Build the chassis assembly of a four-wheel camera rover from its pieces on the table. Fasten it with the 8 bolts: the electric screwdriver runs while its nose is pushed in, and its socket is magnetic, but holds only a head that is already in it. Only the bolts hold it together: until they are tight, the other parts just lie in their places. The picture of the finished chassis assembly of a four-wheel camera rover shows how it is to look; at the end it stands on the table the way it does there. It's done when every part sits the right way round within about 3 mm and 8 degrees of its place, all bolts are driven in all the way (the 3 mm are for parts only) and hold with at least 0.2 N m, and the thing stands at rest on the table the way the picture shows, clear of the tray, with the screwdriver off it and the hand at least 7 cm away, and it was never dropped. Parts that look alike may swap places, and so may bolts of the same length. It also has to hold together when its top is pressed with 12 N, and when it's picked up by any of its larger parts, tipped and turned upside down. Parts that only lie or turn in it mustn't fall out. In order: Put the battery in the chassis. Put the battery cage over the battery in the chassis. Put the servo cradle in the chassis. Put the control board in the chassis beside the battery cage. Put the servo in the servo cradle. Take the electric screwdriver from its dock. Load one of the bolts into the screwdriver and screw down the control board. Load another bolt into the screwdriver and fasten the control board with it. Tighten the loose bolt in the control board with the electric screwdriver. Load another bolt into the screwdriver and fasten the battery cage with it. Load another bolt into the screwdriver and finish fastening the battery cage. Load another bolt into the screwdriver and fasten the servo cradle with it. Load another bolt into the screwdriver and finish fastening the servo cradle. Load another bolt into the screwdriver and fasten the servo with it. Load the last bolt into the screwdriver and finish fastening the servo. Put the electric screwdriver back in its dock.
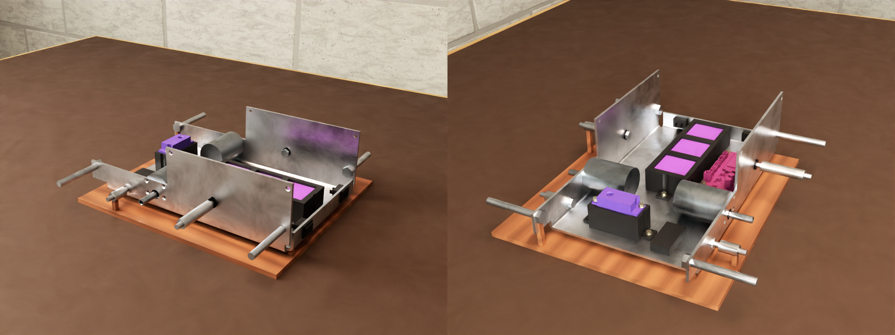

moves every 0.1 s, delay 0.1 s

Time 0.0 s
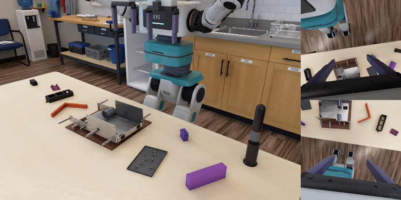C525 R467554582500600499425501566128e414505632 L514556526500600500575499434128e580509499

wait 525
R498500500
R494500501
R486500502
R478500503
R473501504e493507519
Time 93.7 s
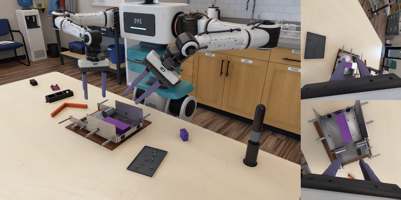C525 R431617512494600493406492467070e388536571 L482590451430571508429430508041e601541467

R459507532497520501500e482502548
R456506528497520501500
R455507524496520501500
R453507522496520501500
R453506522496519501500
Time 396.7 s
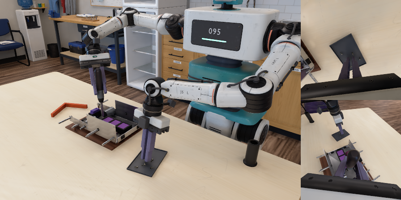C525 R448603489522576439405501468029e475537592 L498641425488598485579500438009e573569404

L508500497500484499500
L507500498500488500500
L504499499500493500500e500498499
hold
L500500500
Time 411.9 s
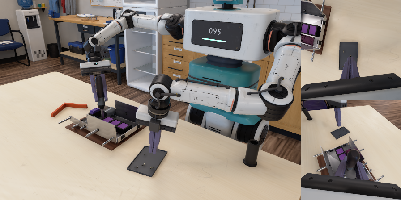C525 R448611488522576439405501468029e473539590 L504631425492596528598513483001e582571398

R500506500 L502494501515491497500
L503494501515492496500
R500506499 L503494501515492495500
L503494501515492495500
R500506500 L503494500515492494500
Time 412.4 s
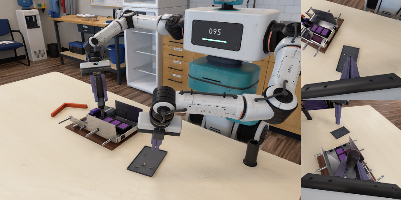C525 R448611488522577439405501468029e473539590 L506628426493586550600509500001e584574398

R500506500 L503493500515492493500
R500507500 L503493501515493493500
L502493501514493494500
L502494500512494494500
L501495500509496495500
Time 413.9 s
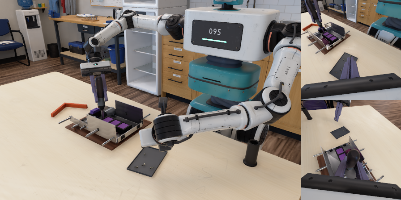C525 R448611488522576439405501468029e473539590 L508623427495566575598490516001e582575400

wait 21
R500505500
R500502500
R500498500
R500492500
R501488500
R501483500
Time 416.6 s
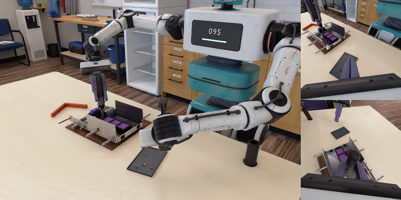C525 R448609488522576439405501468029e474538591 L507623427495566575598490516001e582575400

R501487500
R500494500
R500498500
hold
hold
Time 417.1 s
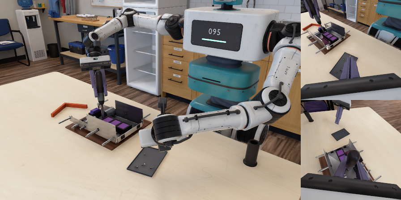C525 R448605488522576439405501468029e474537591 L508623427495566575598490516001e582575400

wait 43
R500498500 L500500500500499500500
R500493500 L500499500499497501500
R500485500 L500498501499494502500
R501474500 L500497503499489503500
R502464499 L499497503498485505500e539513488
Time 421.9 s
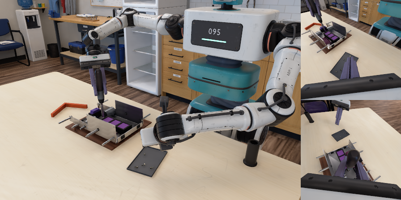C525 R448599488522576439405501468029e475536592 L507622427486567573596493525001e589579398

R507461493499499500500 L499495503498482506500
R515464486497499499500 L499493503498482506500
R523472477495499498500 L498491503499486505500
R530481470494498498500 L498490504500491504500
R534489465494498497500 L498490504
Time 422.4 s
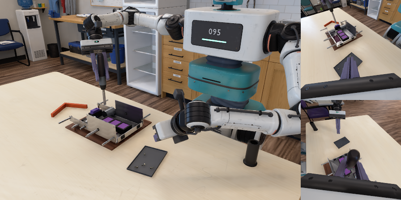C525 R458583479524572435406501466029e474538591 L507618429460567563586503551001e607583394

R537493462493498497500 L499491504500499501500
R537495460492498497500 L500493502
R535495459492498497500e485518479 L500496501
R535496458493498497500
R537497459493498497500e484521472
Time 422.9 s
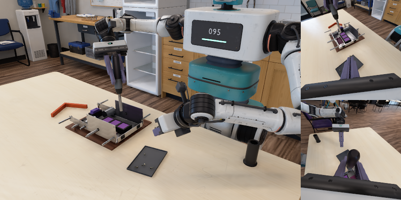C525 R475580459530563428407501463029e466548580 L506615431459567562585504552001e607582394

R540497462493498497500
R540495466493499498500
R538496472493499498500
R534497477494499498500
R525498485496499498500
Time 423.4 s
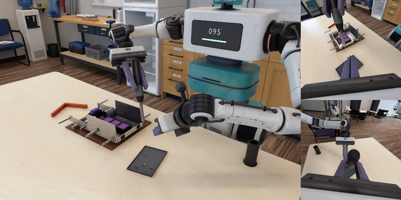C525 R498579440534552422408501460029e460558565 L506615431459567562585504552001e607583393

R516499491
R507500496
R502499499 L501499500
hold
hold
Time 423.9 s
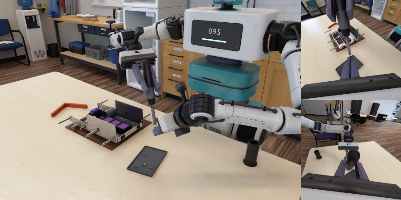C525 R503578437535550421408501460029e460560562 L506615431459567562585504552001e607583393

hold
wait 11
L499498501
L499496501500499499500
L500495501
L500496500499500499500
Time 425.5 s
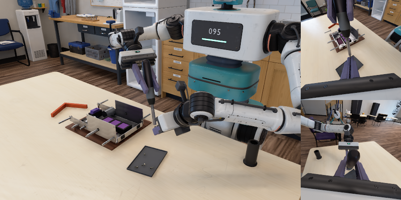C525 R502578437535550421408501460029e460560562 L506614431459567562585503553001e607582393

L500496500
L499497501
L500498501
L500498501
L500499500
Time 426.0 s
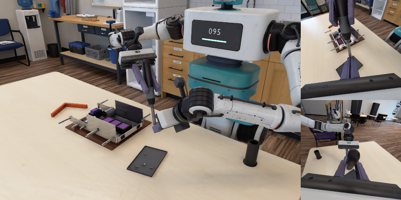C525 R502578437535550421408501460029e460560562 L506613431460568561585503553001e606581393

hold
hold
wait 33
L500499500500499500514
L500500500500499500508
hold
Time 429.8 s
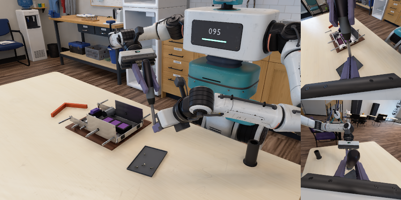C525 R502578437535550421408501460029e460560562 L506613431459568561585503553001e606581393

hold
hold
hold
hold
L501500499
L502500496500501500500
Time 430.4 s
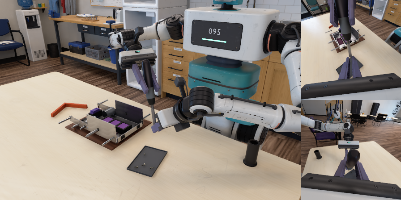C525 R502578437535550421408501460029e460560562 L506612431459568561585503553009e606581393

R498500503 L503501494499502501500
R494501507502499501500 L504503494497505503500
R487502515505498503500 L503504495494509506500
R480502524508498504500 L501505497491513510500
R474503533510498505500 L499505501489517512500
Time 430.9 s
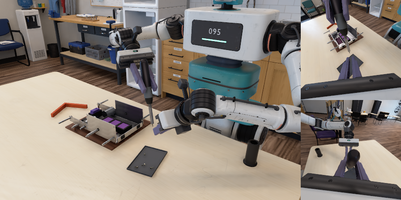C525 R497579444535557426409501458029e461556567 L507614428461569561590515541009e606581392

R470504539512497506500 L497506504487519513500
R471505539512496506500 L496506504486520514500
R474505536511496505500 L496506504487521514500
R480510529509497504500 L496506504487521513500
R486517520506499503500 L496505504487522513500
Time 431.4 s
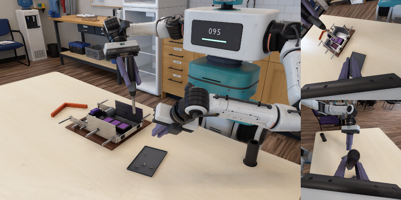C525 R483583463533573441412501452029e464549577 L505618429465574557590544498009e602581394

R492526511504499502500 L496505504487522513500
R496533504 L497506504488522513500
R499534501 L497506504488522513500
R500530501 L497505503488522512500
R500520501 L497505504489523512500
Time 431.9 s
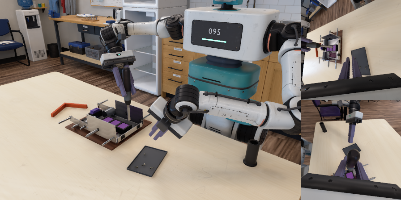C525 R481599465532576444413501451029e466550579 L503621431470579553566557452009e597580395

R499511500 L496506504489523512500
R499505500 L496506504489523512500e491494501
L496505504489524512500
L496505504490524512500
L497505504490524511500
